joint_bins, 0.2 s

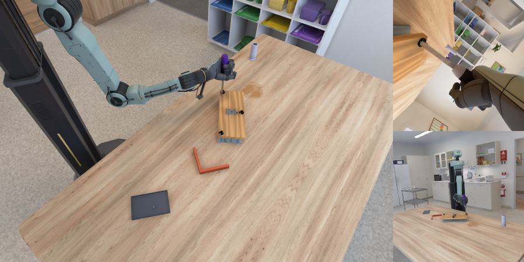R joints 23 10 103 58 -40 -141, 744 -159 210, 90 -44 -3, 44 90 -1, 0, tips 44 76 123, 27 49 78, 7 48 78, -13 45 71. Torso joints 581. Base. Camera 229 -986 945, 21 59 -78, 94 -34 0

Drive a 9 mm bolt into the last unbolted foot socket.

128 128 127 129 128 127 0 128 128 128 128 128 128 128 128 128 128 128 128 128 128 128 128
